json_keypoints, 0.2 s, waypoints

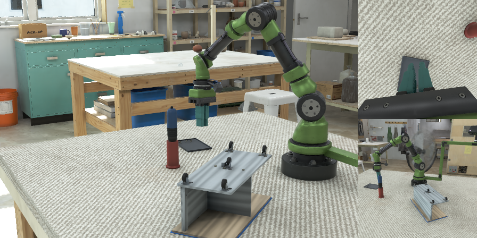R 167 -368 106, 6 7 -100, 96 28 8, 12. Camera 1087 1149 540, -46 -85 -23, -88 48 -2
{"arm": {"points": [159.7, -376.4, 225.4, 152.2, -372.6, 104.7, 182.6, -363.7, 107.3]}}

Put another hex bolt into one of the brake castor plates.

{"arm": {"points": [166.5, -408.2, 203.9, 160.0, -418.8, 83.5, 191.5, -415.1, 85.7]}}
